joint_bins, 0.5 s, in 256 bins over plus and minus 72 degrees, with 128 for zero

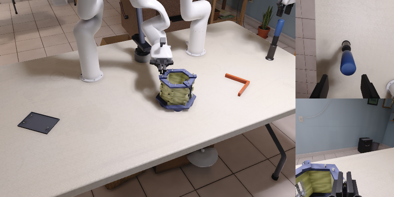R joints 52 14 23 142 -83 90 152, 383 -71 925, 91 -38 -14, -38 -92 5, 6. L joints -5 -11 -48 115 -8 72 -44, 305 697 1045, 0 0 -100, 10 -99 0, 56. Camera 1307 -566 1572, -72 33 -62, 42 91 0

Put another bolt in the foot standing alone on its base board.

128 128 128 128 128 128 128 60 128 128 128 128 128 128 128 159
